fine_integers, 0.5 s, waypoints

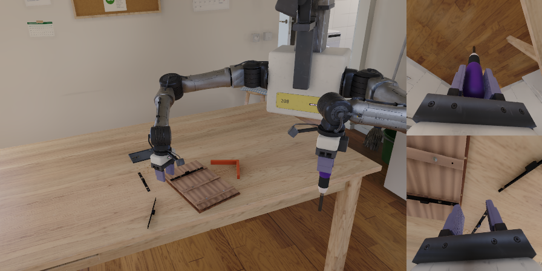R 540 -402 84, 0 0 -100, 100 -7 0, 46. L 530 185 276, 0 -1 -100, -100 -2 0, 34. Base. Camera 1384 286 763, -78 -46 -43, -49 87 -4
53977,-40213,8363,-22943,-21447,-27,4567,53045,18522,27618,22414,-21940,118,3399,0,0,0

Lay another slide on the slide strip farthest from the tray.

52742,-53988,6731,-27843,-14440,54,4567,53037,18493,27724,22407,-21936,112,145,-13,-12,-1
